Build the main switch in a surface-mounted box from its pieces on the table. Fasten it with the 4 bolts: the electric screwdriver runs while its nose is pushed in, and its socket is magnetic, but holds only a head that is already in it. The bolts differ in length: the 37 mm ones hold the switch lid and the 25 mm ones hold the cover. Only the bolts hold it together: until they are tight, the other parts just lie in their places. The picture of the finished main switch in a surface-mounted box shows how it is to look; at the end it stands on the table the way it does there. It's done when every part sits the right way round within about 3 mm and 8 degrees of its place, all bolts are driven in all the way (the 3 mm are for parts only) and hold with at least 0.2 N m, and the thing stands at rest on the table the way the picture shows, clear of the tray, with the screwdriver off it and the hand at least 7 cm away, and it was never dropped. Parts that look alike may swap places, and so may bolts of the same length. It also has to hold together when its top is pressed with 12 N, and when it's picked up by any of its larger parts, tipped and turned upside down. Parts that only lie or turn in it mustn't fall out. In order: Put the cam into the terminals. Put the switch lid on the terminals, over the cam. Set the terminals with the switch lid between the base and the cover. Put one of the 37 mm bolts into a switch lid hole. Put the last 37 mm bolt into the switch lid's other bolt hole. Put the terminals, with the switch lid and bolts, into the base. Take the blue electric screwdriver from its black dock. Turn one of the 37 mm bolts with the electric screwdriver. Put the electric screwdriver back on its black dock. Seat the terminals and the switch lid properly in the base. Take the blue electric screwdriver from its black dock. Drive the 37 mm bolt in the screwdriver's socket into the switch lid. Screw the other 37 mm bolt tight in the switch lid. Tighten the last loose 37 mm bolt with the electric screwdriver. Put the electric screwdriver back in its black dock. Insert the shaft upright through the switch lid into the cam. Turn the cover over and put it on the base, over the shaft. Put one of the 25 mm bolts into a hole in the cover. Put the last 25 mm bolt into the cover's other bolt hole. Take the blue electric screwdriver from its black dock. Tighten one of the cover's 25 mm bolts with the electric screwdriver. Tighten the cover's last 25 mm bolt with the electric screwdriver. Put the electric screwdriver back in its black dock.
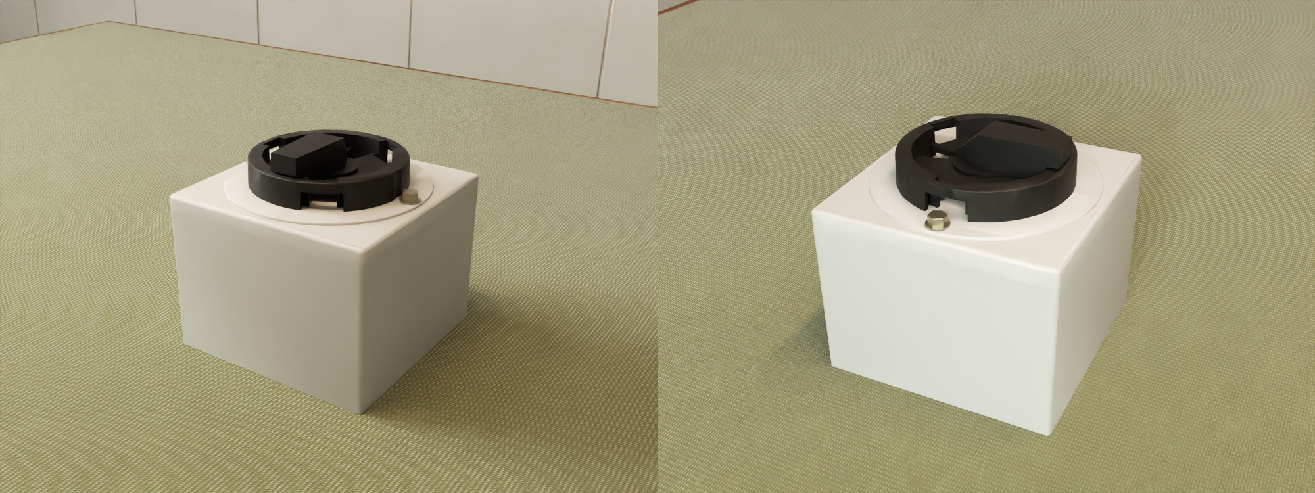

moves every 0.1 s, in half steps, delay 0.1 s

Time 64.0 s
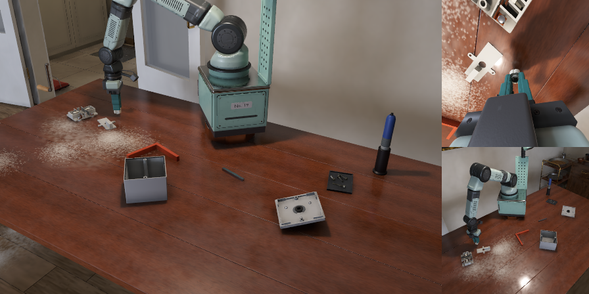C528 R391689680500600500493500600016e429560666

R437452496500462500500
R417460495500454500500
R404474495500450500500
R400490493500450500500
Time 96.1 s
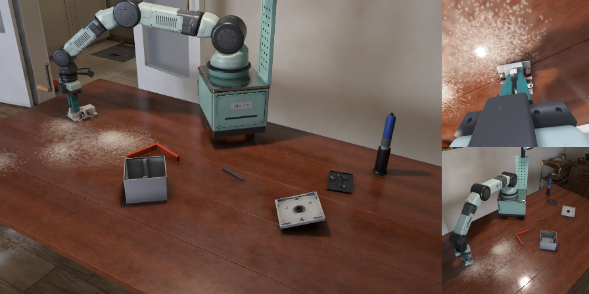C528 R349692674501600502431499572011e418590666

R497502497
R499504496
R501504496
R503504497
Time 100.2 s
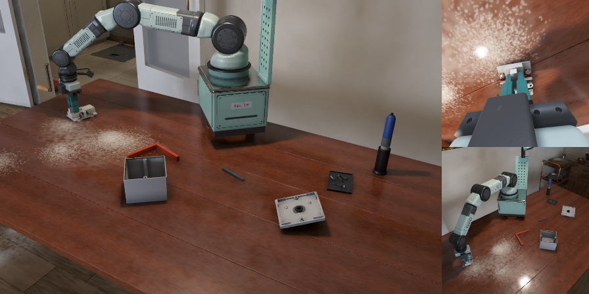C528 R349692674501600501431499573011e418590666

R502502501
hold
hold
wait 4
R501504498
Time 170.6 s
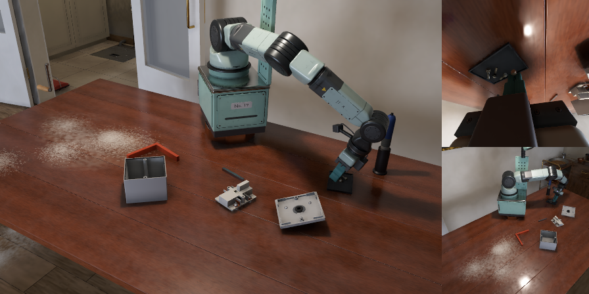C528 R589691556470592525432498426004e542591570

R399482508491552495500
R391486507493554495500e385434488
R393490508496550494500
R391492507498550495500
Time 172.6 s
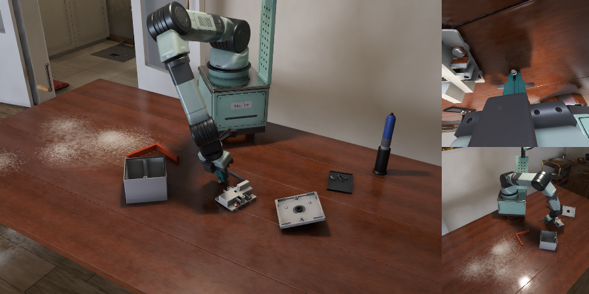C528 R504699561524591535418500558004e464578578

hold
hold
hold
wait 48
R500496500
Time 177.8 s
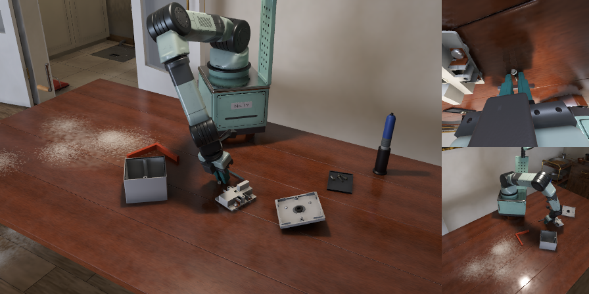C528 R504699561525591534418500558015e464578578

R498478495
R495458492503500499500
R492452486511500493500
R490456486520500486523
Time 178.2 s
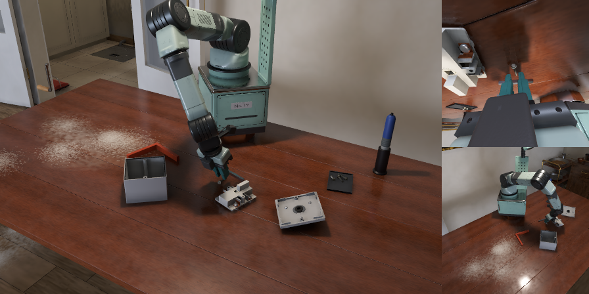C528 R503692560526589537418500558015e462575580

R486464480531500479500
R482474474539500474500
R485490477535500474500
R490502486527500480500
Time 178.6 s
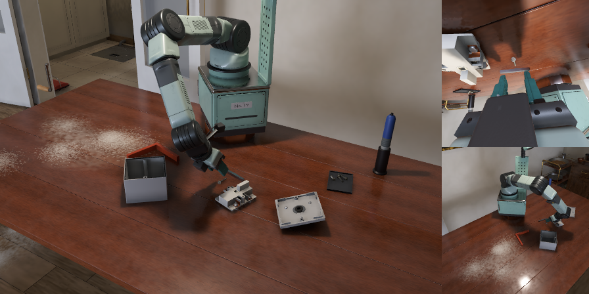C528 R500686555540573556419500558038e458587579

R496506494514500490500
hold
hold
hold
hold
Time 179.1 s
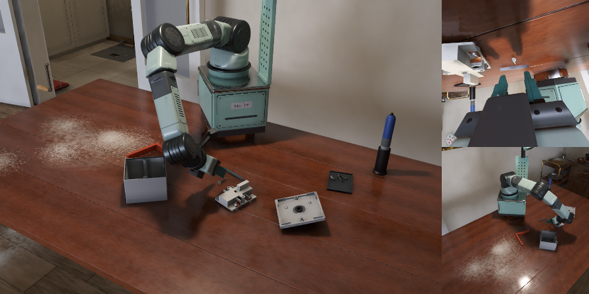C528 R499687554543568560419500558038e458593578

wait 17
R501506503501500498479
R505518508
R508532514
R510540519
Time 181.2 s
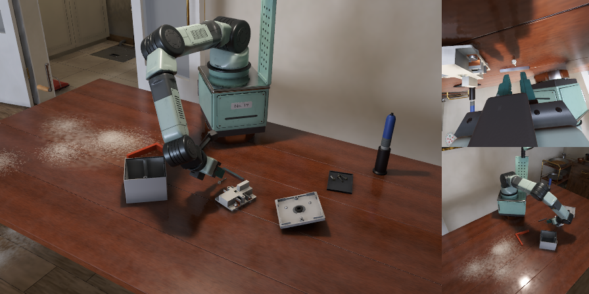C528 R500690556543567560419500558017e458595577

R510540519502498501500
R509528512
R504516506500500500500
R501510503
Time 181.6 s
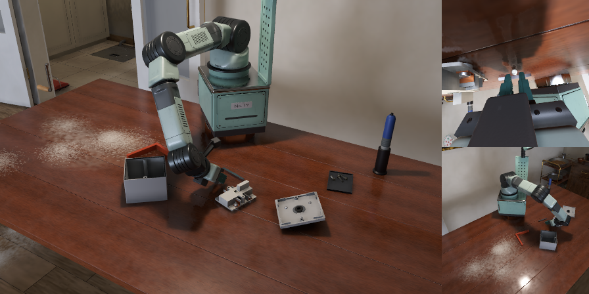C528 R502697559543567561418500558017e459599576

R501506503
hold
hold
hold
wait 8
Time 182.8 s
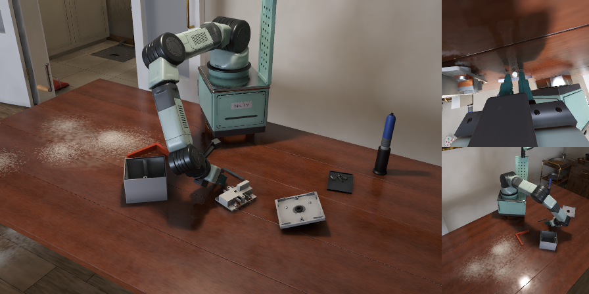C528 R502697559543567561418500558017e459599576

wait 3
R499502502
R499504502
R501506503
hold
R500500500
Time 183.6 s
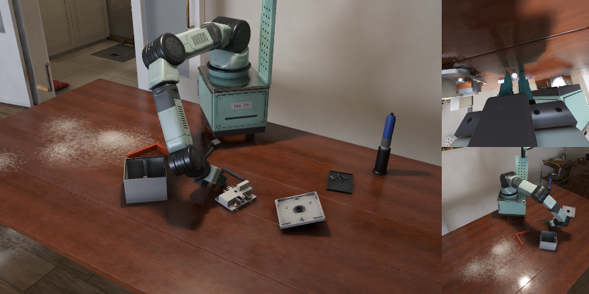C528 R502698559543567561418500558017e459600576

hold
hold
hold
hold
hold
R500500500500500500483
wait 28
R501492498499502502500
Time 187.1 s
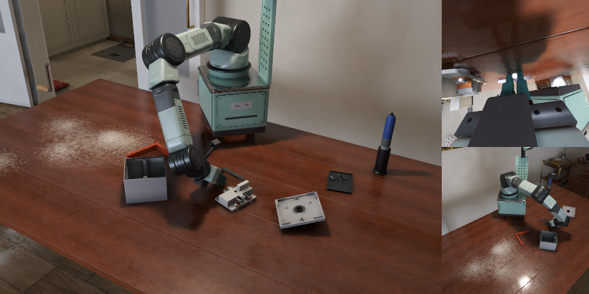C528 R502698559543567561418500558011e459600576

R503470499501504509500
R503450497504508518500
R505438491507516532500
R508440484509524544500
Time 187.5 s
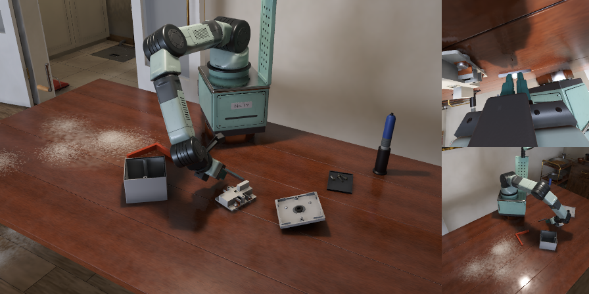C528 R503689558538570560423488563011e462589576

R512448479510530553500
R513458477508530554500
R515460471507532556500
R518466468505534555500
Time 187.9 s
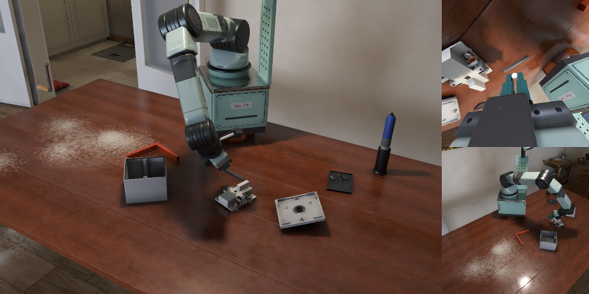C528 R505680553522578558449458575011e476575573

R521470465502534554500
R523476461500534553500
R523480460497534554500e576488490
R523486461495534554500
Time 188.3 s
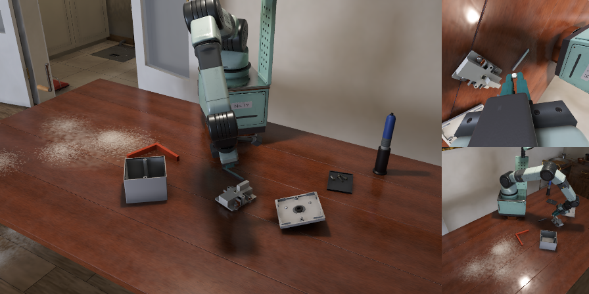C528 R509675547507583556484446582011e489570572

R523488460493536553500
R526494458492538552500
R523502460488536551500
R523508461485536552500
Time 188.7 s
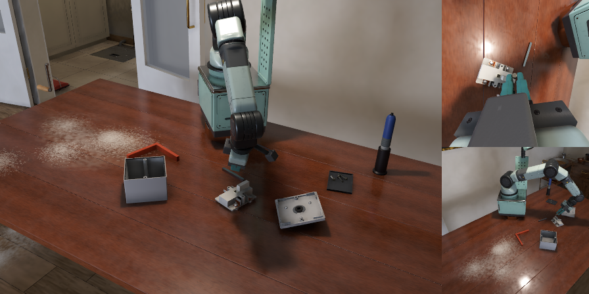C528 R514673538489584553525451584011e505571569

R522514463483536551500
R518522468482534549500
R517528472483534547500
R512534479482530543500
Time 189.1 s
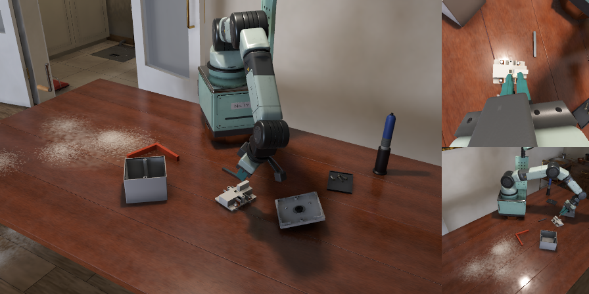C528 R519677530469582548563480575011e523581567

R508536484484522532500
R506534489487514523500
R502518494494508511500
hold
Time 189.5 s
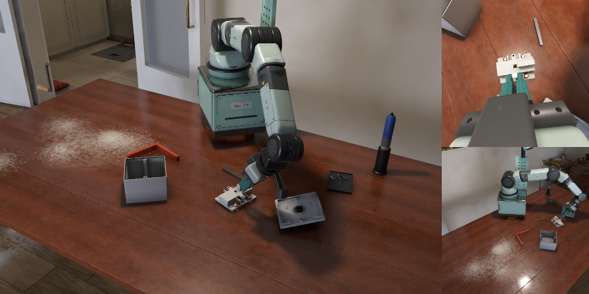C528 R520683528460580545574499567011e530589567

hold
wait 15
R500502500
R502506501
R502510501501500498500
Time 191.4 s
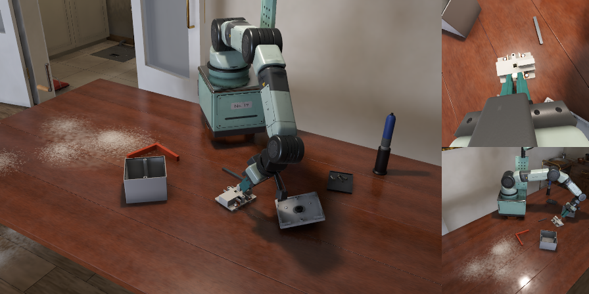C528 R520683528461580545574498567011e530590567

R502512501
R500512500
R500512500
R500512500
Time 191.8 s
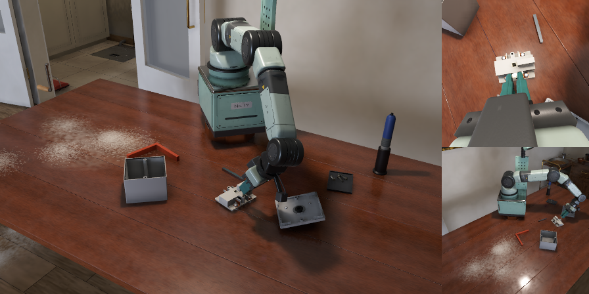C528 R520685528461580545574498567011e530591566

R500514500
R500500500
hold
hold
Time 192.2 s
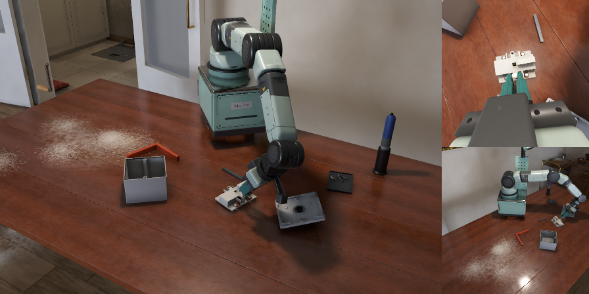C528 R520686528461580546574498567011e530592566

hold
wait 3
R499500502
R497502501
R498502499
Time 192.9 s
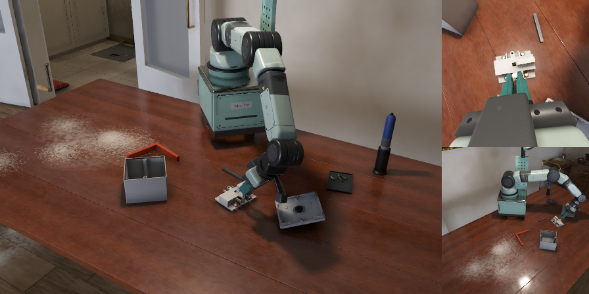C528 R520686528461580545574498567011e530591566

hold
R501502498
hold
R503502499
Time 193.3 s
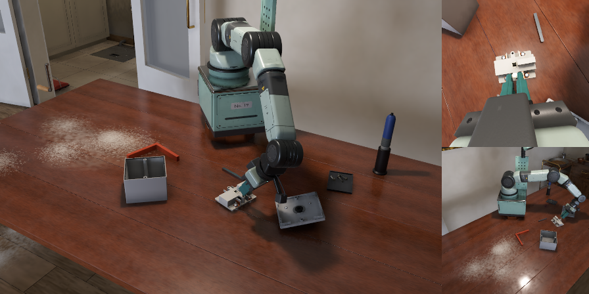C528 R520686528461580545574498567011e530592566

hold
R504502501
R503504503500500500500
hold
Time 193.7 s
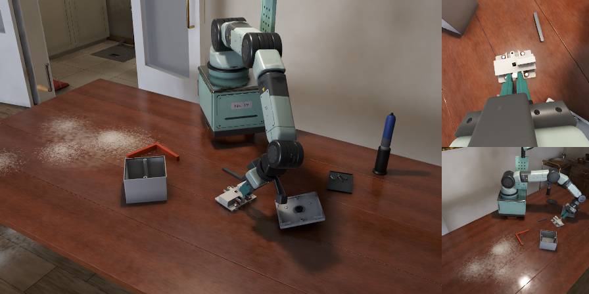C528 R520687528461580546574498567011e530592566

R499502502
R497504503
R497502503
R496502501
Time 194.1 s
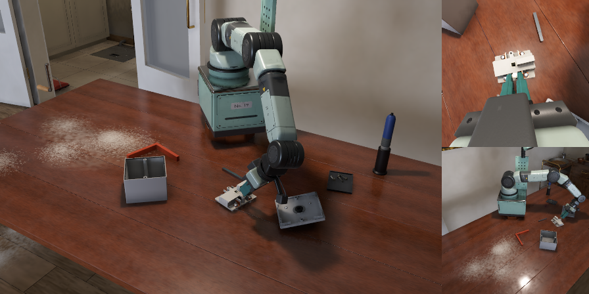C528 R520687528461580545574498567011e530592566

hold
R497502497
hold
R501500498
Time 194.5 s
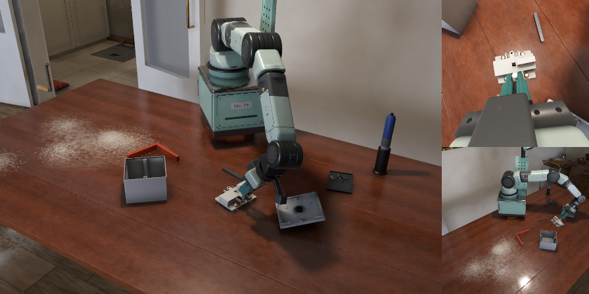C528 R520687528461580546574498567011e530592566

R502502501
hold
hold
hold
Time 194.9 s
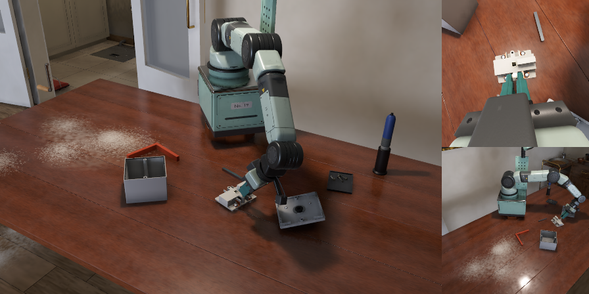C528 R520687528461580546574498567011e530593566

hold
Re529506508
R500502500
R502504501
R500508500
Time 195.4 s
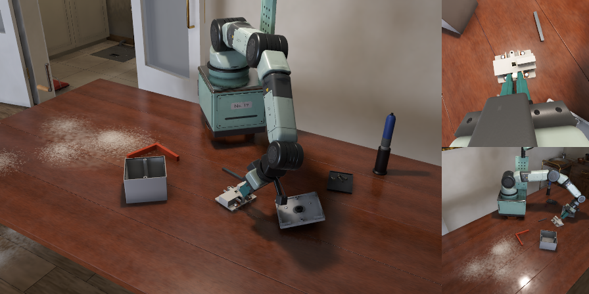C528 R520688528461580546574498567011e534594567

R500512500
R500512500
R500510500
R500510500
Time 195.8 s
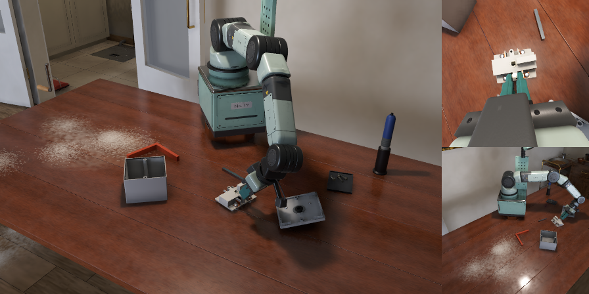C528 R520690528461580546574498567011e533595567

R500510500
R500510500
R500510500
R500510500
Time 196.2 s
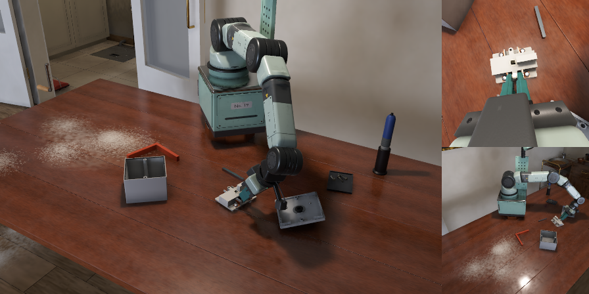C528 R520692528461580546574498567011e533597567

hold
hold
hold
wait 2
R500500500500500500514
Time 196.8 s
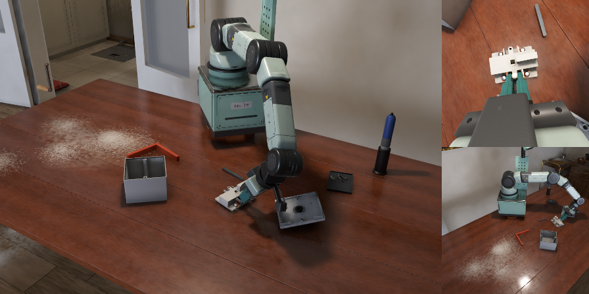C528 R520693528461580546574498567011e533598567

R500500500500500500504
hold
hold
hold
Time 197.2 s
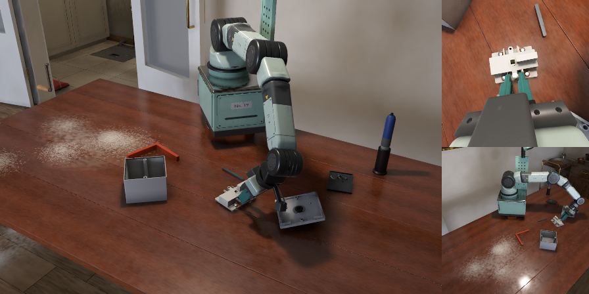C528 R520693528461580546574498567015e533598567

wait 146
R503486497
R508464490502498501500
R508456490504490501500
R501464496509478503500
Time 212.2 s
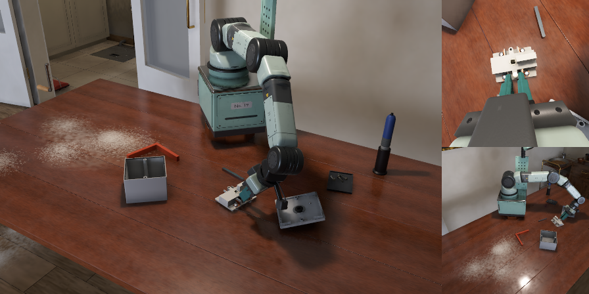C528 R521688527460580546573497568015e534596567

R492472505514464507500
R486474508520450509523
R484476509524442509500
R486476508526438510500
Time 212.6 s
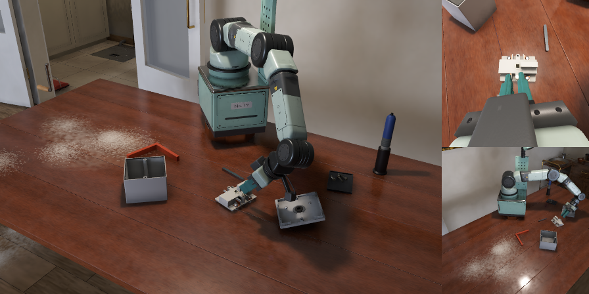C528 R519682528444572541551491586023e540592570

R490474505528438510500
R494474500529438513500
R497476497531440514500
R502474494531440514500
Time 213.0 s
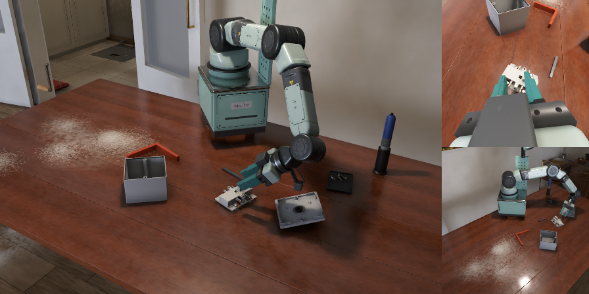C528 R517677528424560525511474596038e548588574

R504476495533442514500e518476515
R509476493535442515500e505476508
R514478490537444516500e498480506
R519478488536444518500e497482503
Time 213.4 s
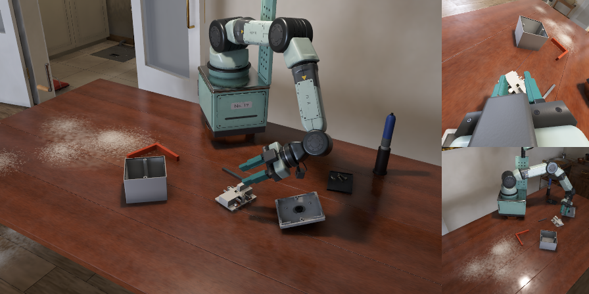C528 R519672527413549503476451584038e551583577

R522480487535444519500e497482503
R526482488535446519500e501484504
R532484488537446522500e502486505
R536486490536448524500e501488504
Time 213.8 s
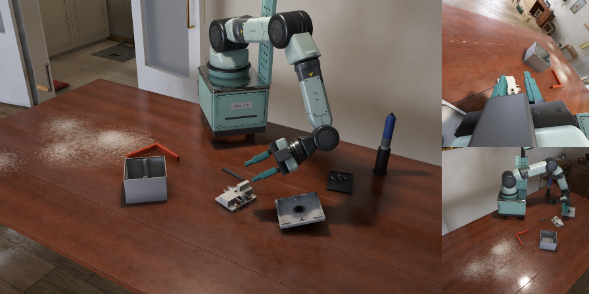C528 R524668524410539479456427553038e550579578

R539488491538448525500e501490504
R543490492537448526500e499488504
R547492494535448528500e499490504
R551494495535448528500e499492502
